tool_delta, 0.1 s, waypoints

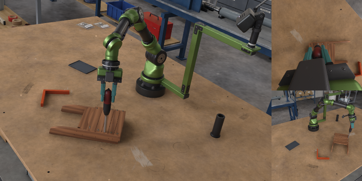R -31 707 1117, 0 96 -27, -100 0 -2, 31. Camera 1696, 6 51 86, 99 -11 0

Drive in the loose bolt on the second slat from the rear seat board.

R497502504501500500469
